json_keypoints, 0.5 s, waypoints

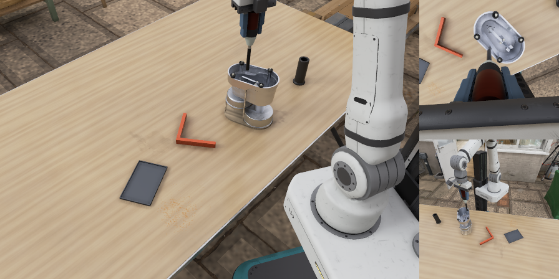R 142 -489 1121, -1 0 -100, -99 -13 1, 37. Base. Camera 508 372 1679, -19 -65 -74, -96 27 1
{"arm": {"points": [143.1, -488.4, 1241.1, 170.2, -485.3, 1120.9, 113.7, -492.4, 1121.4]}, "base": [0.0, 0.0, 0.000]}

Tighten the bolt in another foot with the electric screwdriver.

{"arm": {"points": [175.7, -527.1, 1220.7, 185.4, -529.7, 1100.7, 165.3, -527.1, 1100.7]}, "base": [0.0, -0.1, 0.000]}
